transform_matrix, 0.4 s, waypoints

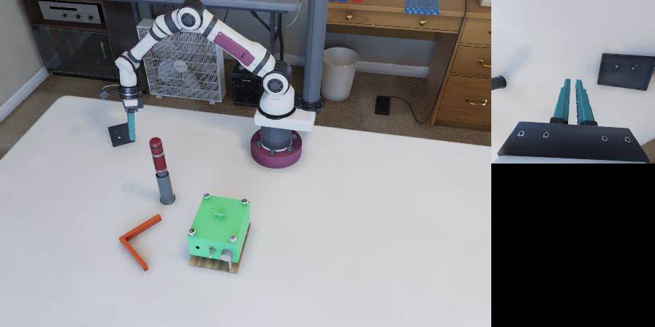R 94 -469 830, 27 -3 -96, -80 -56 -21, 10. Camera 1150 214 1787, -71 -20 -68, -24 97 -3
matrix: 0.532 -0.803 0.270 0.094 -0.829 -0.559 -0.027 -0.469 0.172 -0.209 -0.963 0.830; gripper: 0.010

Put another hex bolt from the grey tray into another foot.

matrix: 0.328 -0.945 0.009 0.050 -0.945 -0.328 -0.005 -0.557 0.007 -0.007 -1.000 0.798
